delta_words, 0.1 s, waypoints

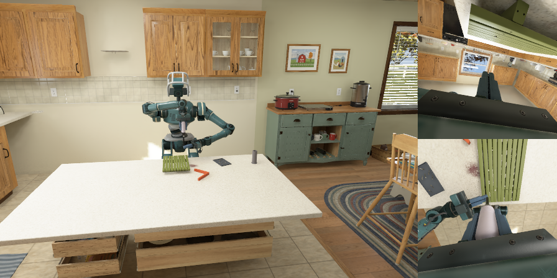R -207 524 2052, 0 100 0, -95 0 -32, 33. L -198 683 2056, -91 12 -39, 40 1 -92, 2. Base. Camera 1568, 0 29 96, 100 0 0

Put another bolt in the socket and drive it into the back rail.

R up 2 away 1 tipaway 0 close 32 L up 1 tipaway 0 close 2 B500499499
